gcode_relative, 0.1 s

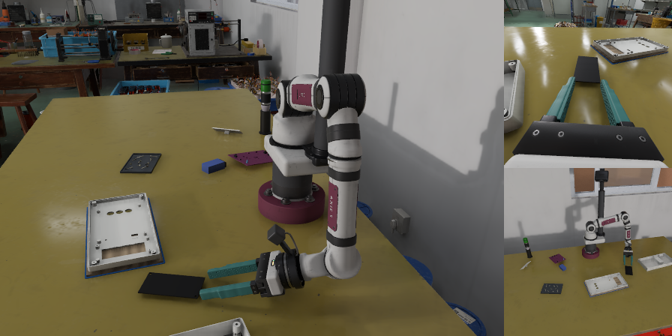R 246 278 781, 89 -34 -30, -36 -93 -1, 49. Camera 314 918 1303, -20 -89 -41, -97 22 0

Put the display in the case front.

G91 G1 X2.4 Y-2.1 Z4.8 A3.2 B-1.2 C-4.9 S50.9
